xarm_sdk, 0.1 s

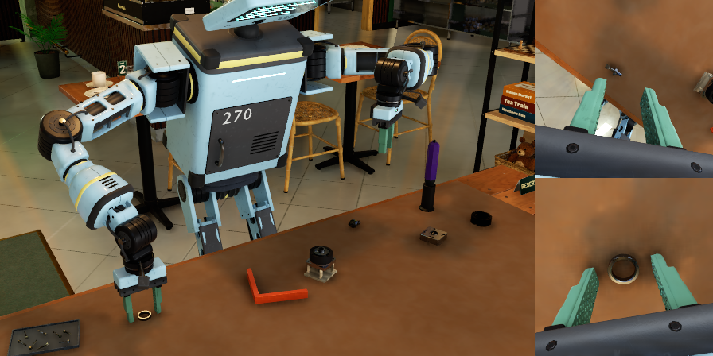R 413 -479 15, 0 -1 -100, 0 -100 1, 56. L 398 252 279, 0 0 -100, 50 -87 0, 38. Camera 1559 -826 870, -78 47 -40, 52 86 -1
right.set_servo_cartesian([412.5, -478.7, 15.2, 179.6, -0.3, -0.1])
right.set_gripper_position(436)
left.set_servo_cartesian([398.4, 251.7, 279.1, -180.0, 0.1, 29.8])
left.set_gripper_position(290)

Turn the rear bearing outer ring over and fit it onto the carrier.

right.set_servo_cartesian([412.6, -478.7, 12.1, 179.6, -0.4, -0.1])
left.set_servo_cartesian([398.2, 251.6, 278.9, -180.0, 0.1, 29.8])
